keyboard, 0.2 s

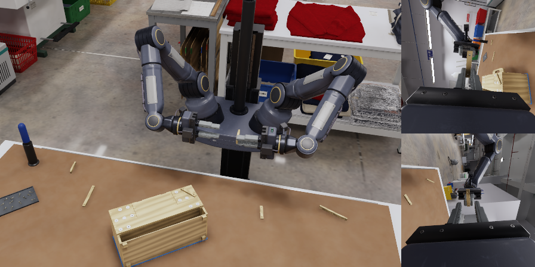R 70 847 1096, 98 0 -22, 0 -100 0, 30. L 152 847 1048, -98 6 21, 7 100 2, 11. Base. Camera 1186, 1 62 79, 100 -2 0

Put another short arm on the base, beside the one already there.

L> a23 r3 w9 k1 j3 x11
